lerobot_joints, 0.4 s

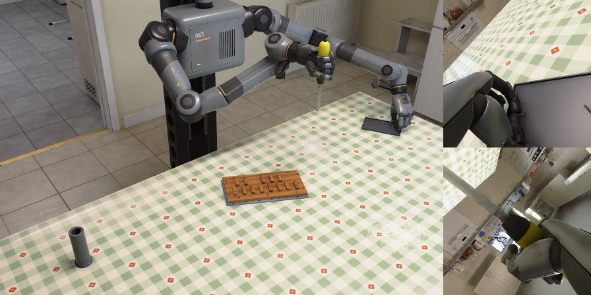R joints 54 12 -51 101 -22 -67 -27, 635 90 386, 93 -36 -1, 36 93 -1, 0, tips 38 58 105, 24 37 71, 6 36 70, -12 32 64. L joints 14 65 -10 68 89 -54 -40, 555 577 0, 0 0 -100, -94 34 0, 0, tips 18 -40 105, 25 -53 107, 6 -44 68, -13 -41 59. Torso joints 598. Base. Camera 1553 -824 950, -72 43 -55, 52 86 -2
{"right_j1.pos": 54.0, "right_j2.pos": 12.4, "right_j3.pos": -50.5, "right_j4.pos": 101.3, "right_j5.pos": -22.0, "right_j6.pos": -66.9, "right_j7.pos": -26.9, "right_grip.pos": 0, "right_thumb_x.pos": 37.9, "right_thumb_y.pos": 57.8, "right_thumb_z.pos": 105.1, "right_index_x.pos": 24.0, "right_index_y.pos": 36.6, "right_index_z.pos": 70.6, "right_middle_x.pos": 5.6, "right_middle_y.pos": 35.7, "right_middle_z.pos": 69.8, "right_ring_x.pos": -12.5, "right_ring_y.pos": 32.5, "right_ring_z.pos": 63.5, "left_j1.pos": 13.6, "left_j2.pos": 64.5, "left_j3.pos": -10.4, "left_j4.pos": 67.9, "left_j5.pos": 88.9, "left_j6.pos": -53.9, "left_j7.pos": -40.0, "left_grip.pos": 0, "left_thumb_x.pos": 17.8, "left_thumb_y.pos": -40.2, "left_thumb_z.pos": 105.3, "left_index_x.pos": 24.5, "left_index_y.pos": -53.2, "left_index_z.pos": 106.9, "left_middle_x.pos": 5.6, "left_middle_y.pos": -44.0, "left_middle_z.pos": 67.5, "left_ring_x.pos": -13.3, "left_ring_y.pos": -40.6, "left_ring_z.pos": 59.4, "t1.pos": 597.6, "forward.pos": 0.0, "left.pos": 0.0, "turn_left.pos": 0.0}

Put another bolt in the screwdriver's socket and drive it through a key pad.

{"right_j1.pos": 54.0, "right_j2.pos": 12.3, "right_j3.pos": -50.3, "right_j4.pos": 101.5, "right_j5.pos": -21.7, "right_j6.pos": -67.2, "right_j7.pos": -27.1, "right_grip.pos": 0, "right_thumb_x.pos": 37.0, "right_thumb_y.pos": 61.7, "right_thumb_z.pos": 103.2, "right_index_x.pos": 23.0, "right_index_y.pos": 44.6, "right_index_z.pos": 56.6, "right_middle_x.pos": 8.6, "right_middle_y.pos": 45.6, "right_middle_z.pos": 57.8, "right_ring_x.pos": -11.5, "right_ring_y.pos": 43.5, "right_ring_z.pos": 54.5, "left_j1.pos": 13.4, "left_j2.pos": 65.0, "left_j3.pos": -10.2, "left_j4.pos": 68.7, "left_j5.pos": 88.8, "left_j6.pos": -54.1, "left_j7.pos": -39.3, "left_grip.pos": 0, "left_thumb_x.pos": 18.4, "left_thumb_y.pos": -39.9, "left_thumb_z.pos": 105.8, "left_index_x.pos": 24.6, "left_index_y.pos": -52.2, "left_index_z.pos": 106.6, "left_middle_x.pos": 5.6, "left_middle_y.pos": -44.0, "left_middle_z.pos": 68.5, "left_ring_x.pos": -13.3, "left_ring_y.pos": -41.4, "left_ring_z.pos": 60.2, "t1.pos": 597.6, "forward.pos": 0.0, "left.pos": 0.0, "turn_left.pos": 0.0}
